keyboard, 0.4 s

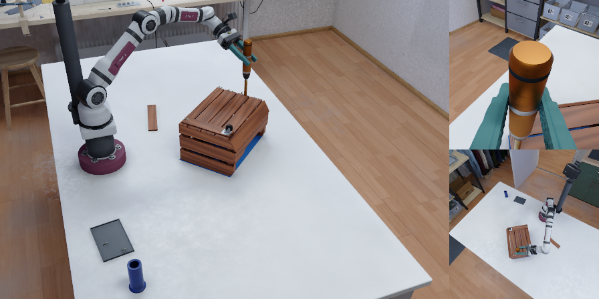R 109 826 1618, 67 46 -58, -65 -1 -76, 31. Camera 1144, 1 61 79, 100 -2 0

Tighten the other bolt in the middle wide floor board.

> r10 w1 x30
